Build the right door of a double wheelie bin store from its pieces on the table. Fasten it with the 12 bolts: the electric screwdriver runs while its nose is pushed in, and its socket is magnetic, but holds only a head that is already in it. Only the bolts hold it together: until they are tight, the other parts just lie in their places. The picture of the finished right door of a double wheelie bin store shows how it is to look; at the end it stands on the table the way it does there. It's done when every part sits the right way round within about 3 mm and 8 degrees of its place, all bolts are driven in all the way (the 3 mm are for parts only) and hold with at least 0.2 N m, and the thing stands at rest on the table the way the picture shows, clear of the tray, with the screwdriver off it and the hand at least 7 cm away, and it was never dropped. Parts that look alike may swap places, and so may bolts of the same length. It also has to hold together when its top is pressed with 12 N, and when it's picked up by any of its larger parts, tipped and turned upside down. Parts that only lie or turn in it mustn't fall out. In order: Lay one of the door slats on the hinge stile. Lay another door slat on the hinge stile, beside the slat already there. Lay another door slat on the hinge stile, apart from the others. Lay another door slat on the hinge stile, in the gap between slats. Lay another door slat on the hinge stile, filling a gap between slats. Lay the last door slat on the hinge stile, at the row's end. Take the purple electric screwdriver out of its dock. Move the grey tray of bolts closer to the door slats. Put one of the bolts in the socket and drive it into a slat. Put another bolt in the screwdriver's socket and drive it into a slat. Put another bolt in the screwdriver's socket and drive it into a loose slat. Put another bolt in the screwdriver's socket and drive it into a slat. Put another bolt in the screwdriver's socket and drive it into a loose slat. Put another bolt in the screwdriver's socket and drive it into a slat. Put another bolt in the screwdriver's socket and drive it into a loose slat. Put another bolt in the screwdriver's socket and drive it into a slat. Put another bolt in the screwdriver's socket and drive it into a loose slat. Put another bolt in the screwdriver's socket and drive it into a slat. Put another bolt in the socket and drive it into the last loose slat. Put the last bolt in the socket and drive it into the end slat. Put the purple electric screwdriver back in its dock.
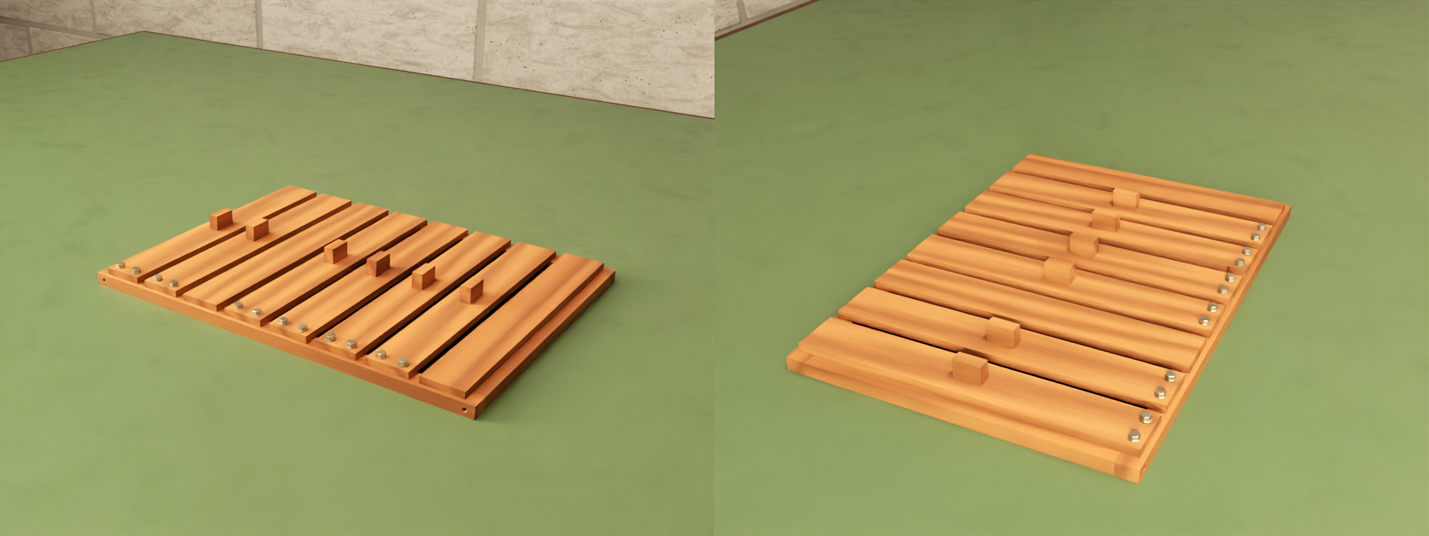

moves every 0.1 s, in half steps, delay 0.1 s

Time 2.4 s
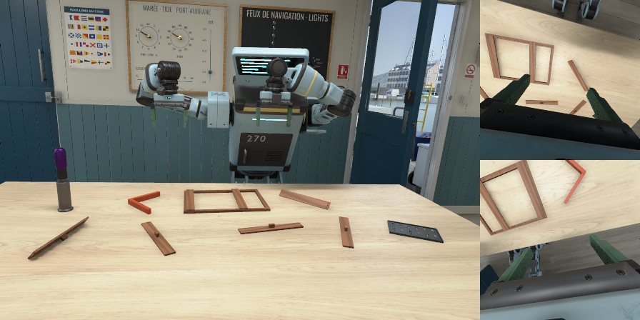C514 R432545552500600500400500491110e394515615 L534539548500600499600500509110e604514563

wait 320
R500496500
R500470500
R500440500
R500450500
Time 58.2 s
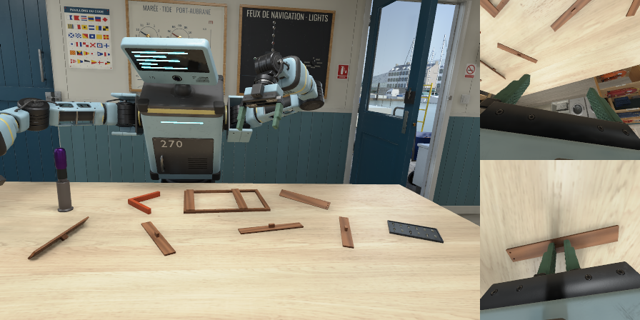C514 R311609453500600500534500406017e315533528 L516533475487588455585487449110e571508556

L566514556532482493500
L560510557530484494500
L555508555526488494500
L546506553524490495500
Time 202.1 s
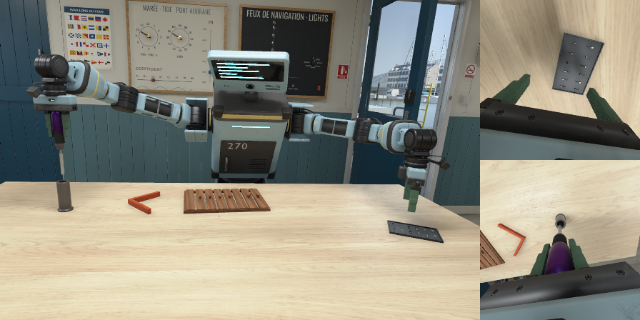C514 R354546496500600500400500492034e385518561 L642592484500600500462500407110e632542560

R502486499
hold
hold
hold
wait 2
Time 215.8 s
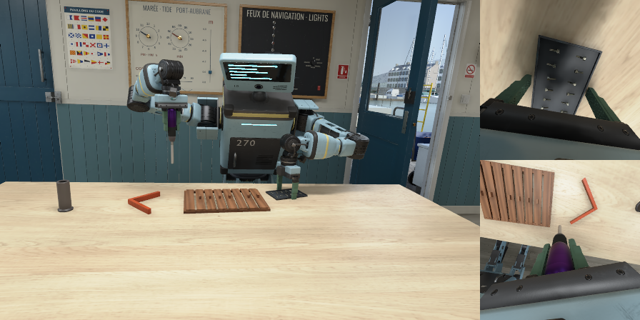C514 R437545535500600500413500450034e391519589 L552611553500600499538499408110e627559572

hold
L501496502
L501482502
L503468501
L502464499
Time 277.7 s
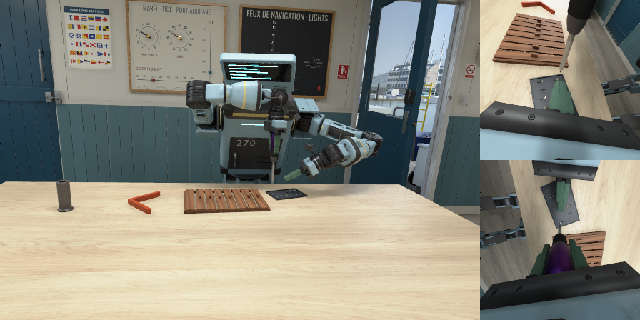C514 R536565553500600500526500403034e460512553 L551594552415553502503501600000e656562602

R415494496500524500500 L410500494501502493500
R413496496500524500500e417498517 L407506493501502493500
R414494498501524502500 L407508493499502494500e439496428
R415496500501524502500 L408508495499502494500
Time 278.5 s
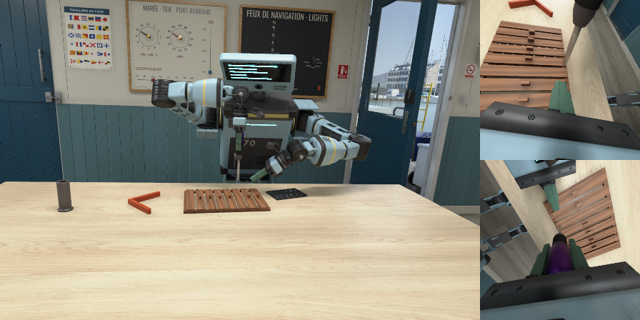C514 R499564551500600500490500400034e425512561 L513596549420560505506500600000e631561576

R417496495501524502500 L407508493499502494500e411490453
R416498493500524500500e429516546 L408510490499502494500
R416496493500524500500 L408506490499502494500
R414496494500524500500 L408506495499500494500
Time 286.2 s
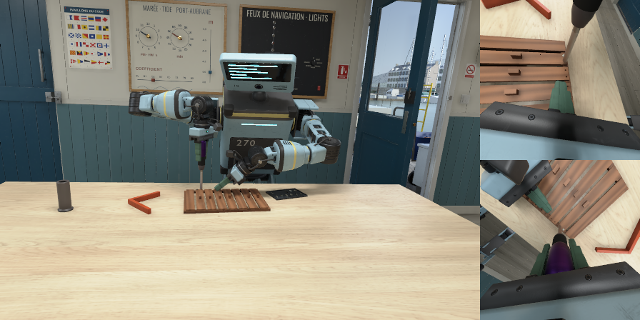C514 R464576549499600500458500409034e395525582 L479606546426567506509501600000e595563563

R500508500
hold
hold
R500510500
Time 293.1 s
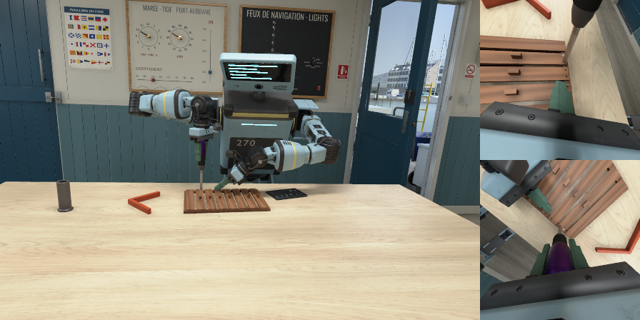C514 R464575549499600500458500409034e395525582 L479606546426567506509501600000e595563562

R500466500
R503466501 L503496501
R503466501 L503482501
R500466500 L511470499493508499514
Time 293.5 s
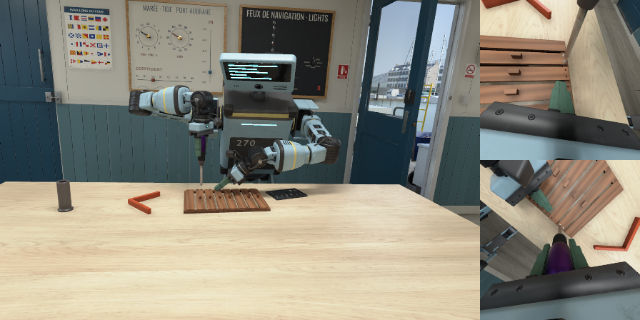C514 R464570549500600500458500409034e395523582 L479606546426567506509501600000e595563562

R500466500 L524468499479524497509
R500474500 L537476497464540496500
L542490499455554496500
L543500501451560496500
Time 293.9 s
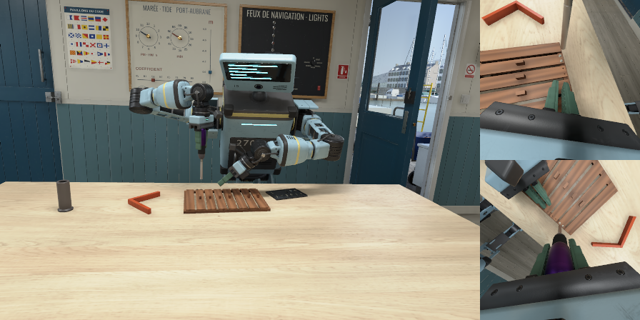C514 R464563549499600500458500409034e396521582 L484599546428569508525515596008e598559562

L543502501449562496500e521488501
L544502498452564497500
L544502498454564498500
L545502500454564498500
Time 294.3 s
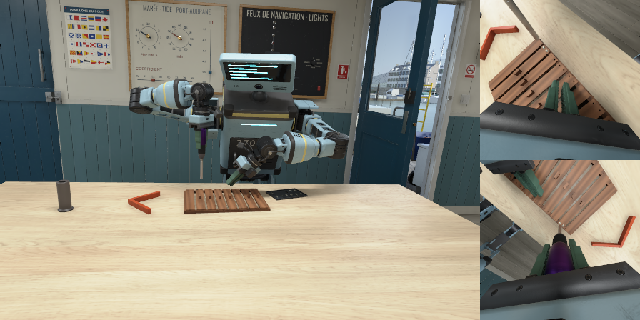C514 R464563549499600500458500409034e396521582 L493599546435575512563544564008e603558562

L545500500455566500500
L545502500458568501500e517492503
R500498500 L545504500460568500500
L544502498461570502500
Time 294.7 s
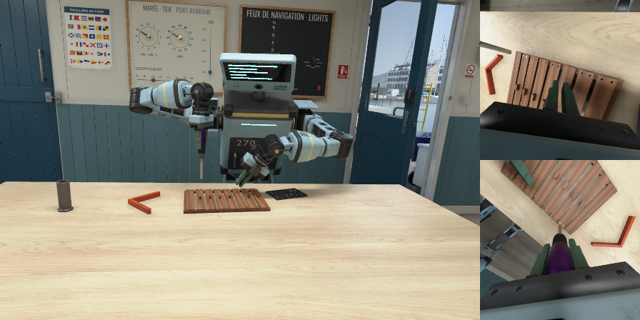C514 R464563549499600500458500409034e396521582 L502600546442580517582557511008e607557563

L544502498463570503500
L544502498464570504500
L543500501464570504500e515492504
L545500500467572505500
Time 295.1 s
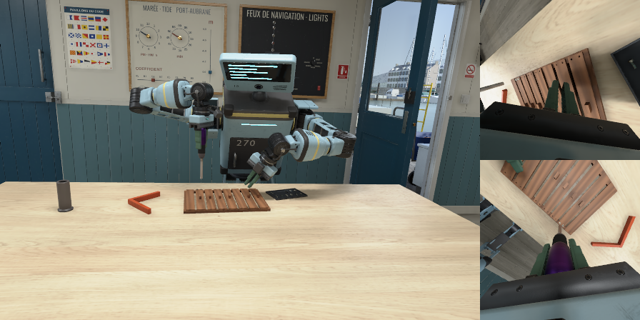C514 R464563549499600500458500409034e396521582 L513600546452585522568552448008e611556565

L544500498469574504500
L544502498471574505500
L544502498472574507500e513494503
L544502498473574509500
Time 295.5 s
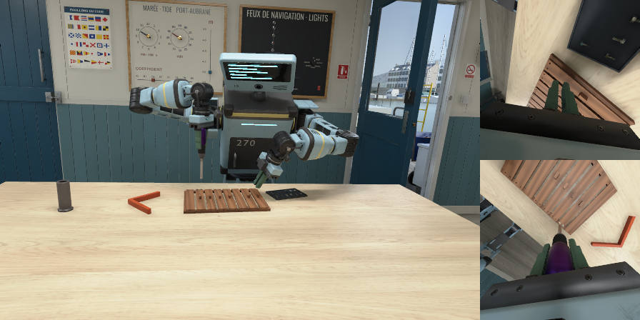C514 R464563549499600500458500409034e396521582 L523600546461588526527538411008e614556565

L544500498476576510500
L544500498479576511500
L544498498480574510500e511494504
L544498498481576512500
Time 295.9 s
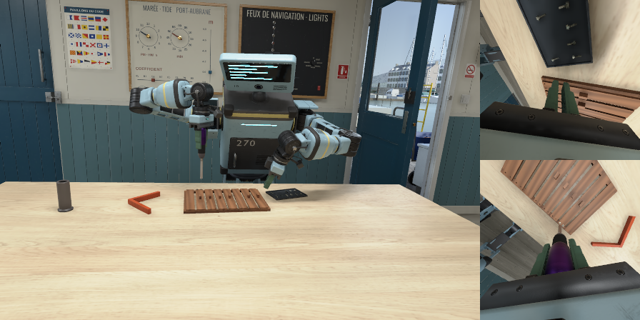C514 R464563549499600500458500409034e396521582 L531600546468590529479523405008e616556566

L544500498482578513500
L544502498484576513500
L545500500486576512500e511494504
L538506499490564512500
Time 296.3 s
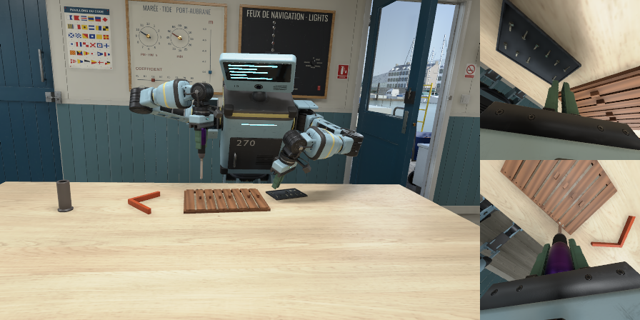C514 R464563549499600500458500409034e396521582 L541600545478592532429508430008e619556567

L526518498495540507500
L513520498499518503500
L504512498
hold
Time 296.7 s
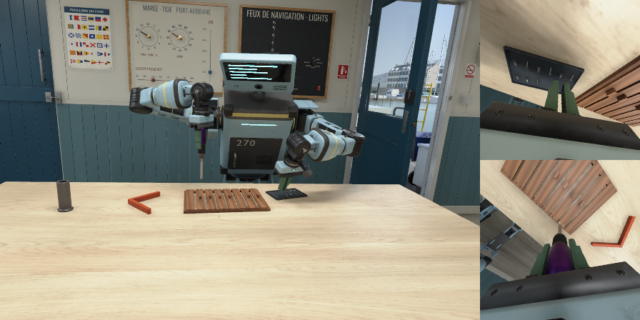C514 R464563549499600500458500409034e396521582 L547603545484592535410500456008e620557568

L500500500
hold
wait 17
L499504503
L498512505
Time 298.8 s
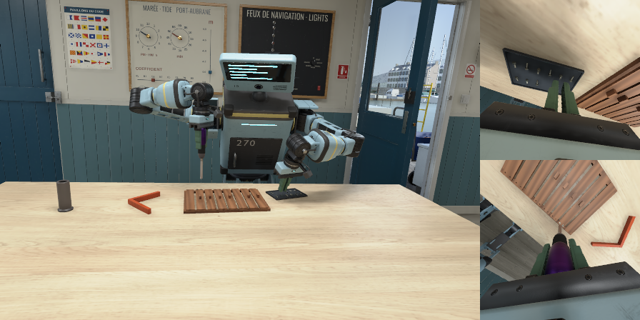C514 R464563549499600500458500409034e396521582 L547603545484592535410500456008e620557568

L496520511500498500500
L495524512
L496522509
L496516506
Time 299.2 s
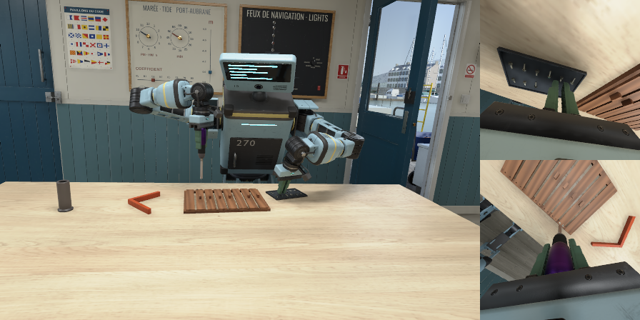C514 R464563549499600500458500409034e396521582 L546607547483592534410500456008e620559569

L499508503
hold
L501502502
hold
L501502502500500500492
hold
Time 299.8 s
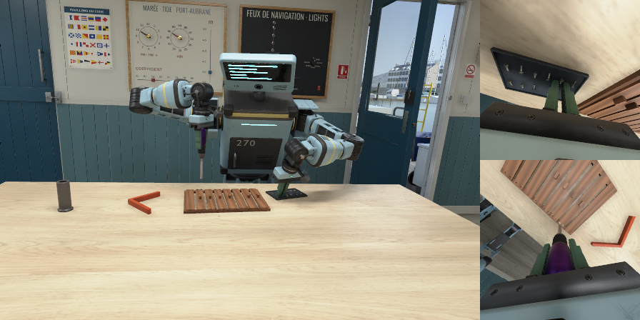C514 R464563549499600500458500409034e396521582 L546609547483592534410500456008e620560569

hold
hold
L500502500
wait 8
R507498501 L501494497
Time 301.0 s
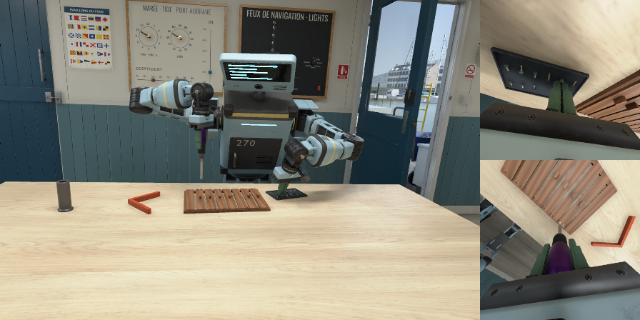C514 R464563549499600500458500409034e396521582 L546609547483592534410500456002e620560569

R519496502500498500500 L502484495
R534496501500496500500e521482480 L504476494503488496500e504482498
R544494503500496500500 L504474494504470496500
R547494505500496500500 L503478496510450493500
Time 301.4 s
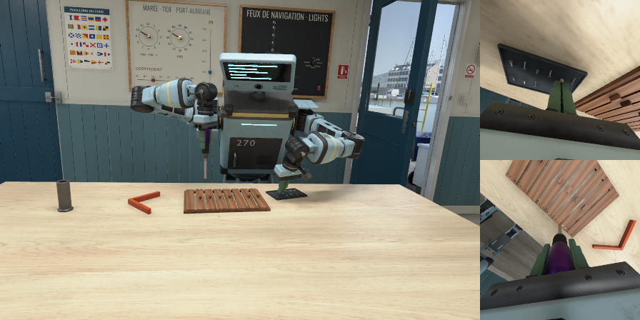C514 R469563549499600500459500409034e398519579 L546606546483592534413502450002e620558568

R548496507500494500500 L500486500515434490500
R550496506500494500500 L497490499519424488500e522494509
R551494504499496498500 L497490499519422488500
R551492504499496498500e538480474 L498490501521424489500
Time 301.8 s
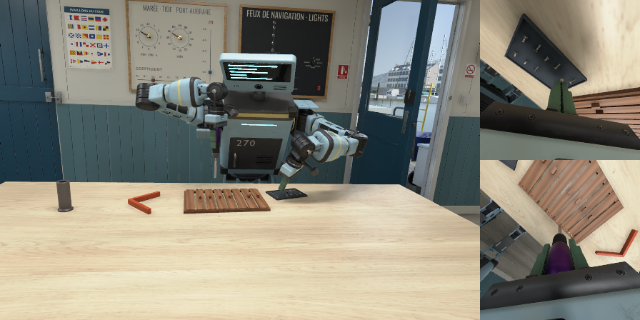C514 R479562550499600500463500407034e405516573 L546602546472590533448515416002e624557570

R549492504500494500500 L499490503524424490500
R549494504500494500500 L501490502529424490500
R549496504500496500500 L502492504529426490500
R547494505500496500500 L500490504531426491500
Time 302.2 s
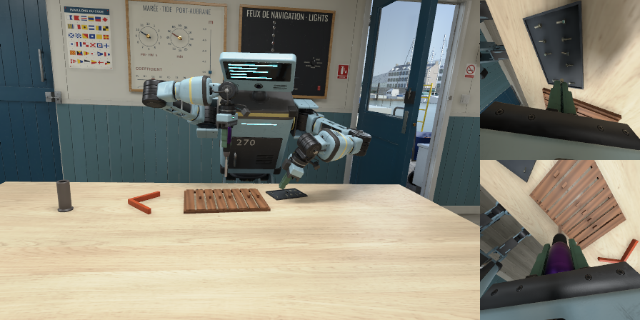C514 R490561551499600500466500406034e414513567 L546600546461587531502534406002e629556573

R547494505499494498500e540484482 L500490504534426492500e525494514
R547494505499494498500 L502492504537428493500
R547494505500496500500 L503494505537430493500
R547494505500496500500 L502496508539430494500
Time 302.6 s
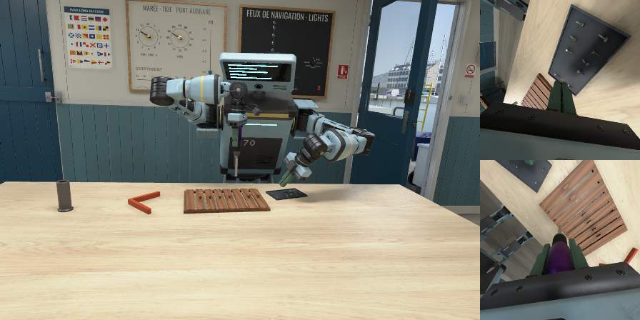C514 R500560552500600500470500405034e423510563 L546598547450582528550554432002e635556577

R547494505500494500500 L503498505541432493500
R547494505 L503500505544434494500e522496518
R549494504499496498500e546488488 L504502504547432495500
R547494505499494498500 L505502506547434496500
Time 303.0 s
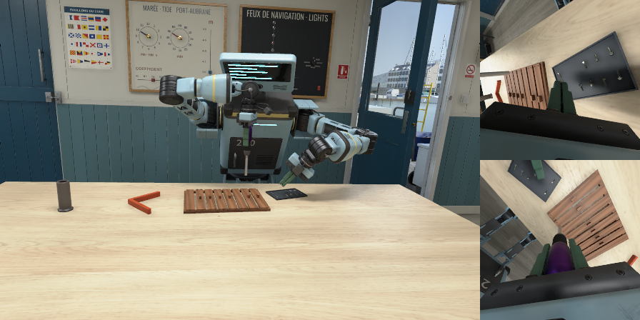C514 R511559553499600500473500404034e433508559 L546598548440576525575564484002e640556581

R547496505500494500500 L504502507550436497500
R547496504500496500500 L504502507550438497500
R547494504500496500500e545492496 L505502506553440498500
R547494504499494498500 L505502506555442499500e521496519
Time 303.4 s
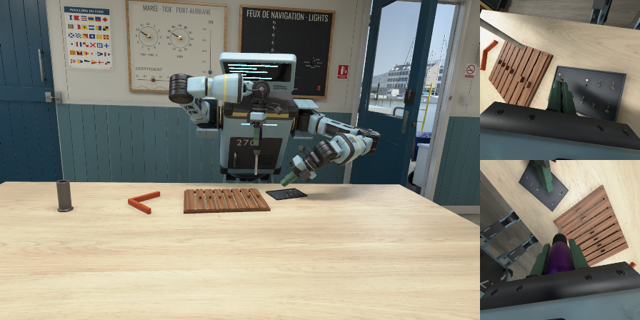C514 R521559554500600500476500403034e443507557 L547599549431569521570557543002e645556586

R549494504499494498500 L505502506555442499500
R549494504500496500500 L503500505555444499500
R550496506500496500500 L503504505559446502500
R550496506500494500500 L503504505562448503500
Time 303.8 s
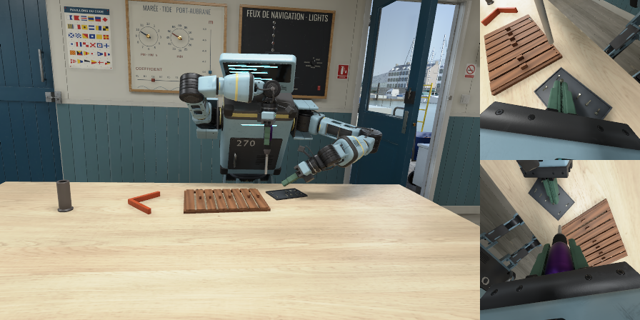C514 R531558555500600500480500402034e453506556 L548599550423561517542529586002e649556590

R547500505e547496501 L502502508562448503500
R540508504499496498500 L493504513555456502500
R528518502 L481506516543468501500
R514522502 L469506513526482503500
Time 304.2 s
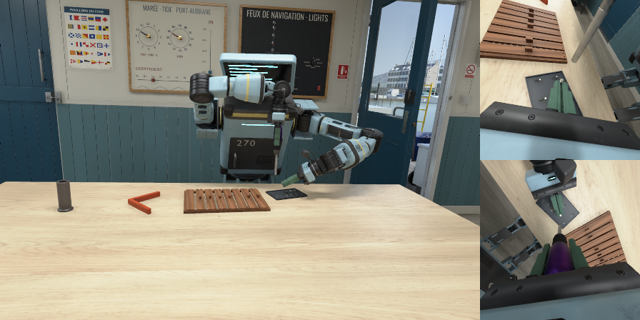C514 R541559556500600499484499401034e463505556 L548600553416553514509489599002e652557594

R504518500 L466502508510494502500e487496484
R500510500 L475500504
R500502500
hold
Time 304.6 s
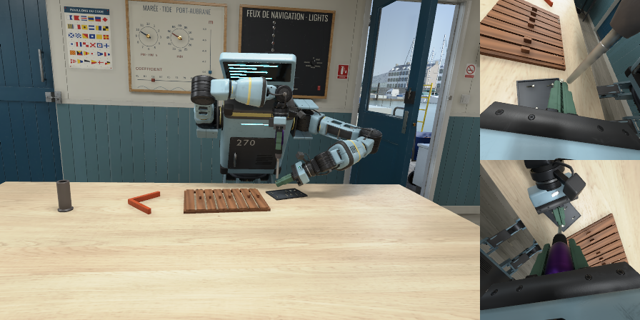C514 R542563556501600499484499401034e465507555 L542601554415551513504481598002e650556591

hold
hold
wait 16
R497500499
R494502496
